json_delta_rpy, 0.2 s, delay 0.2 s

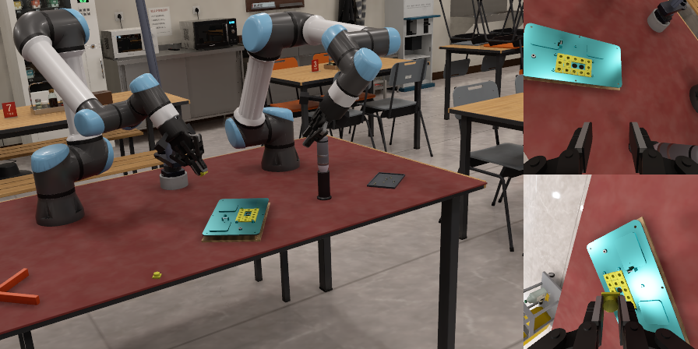R 450 -90 957, 45 32 -83, -75 -37 -55, 14. L 592 201 1018, -60 -27 -75, -73 56 38, 37. Camera 1955 -729 1427, -83 47 -30, 51 86 -6

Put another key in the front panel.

{"right": {"position": {"x": -7.6, "y": 45.4, "z": 9.0}, "rotation": {"roll": 2.5, "pitch": -6.4, "yaw": 3.0}, "grip": 0.11}, "left": {"position": {"x": 12.0, "y": -25.3, "z": -5.2}, "rotation": {"roll": 0.2, "pitch": 15.3, "yaw": 4.5}}}
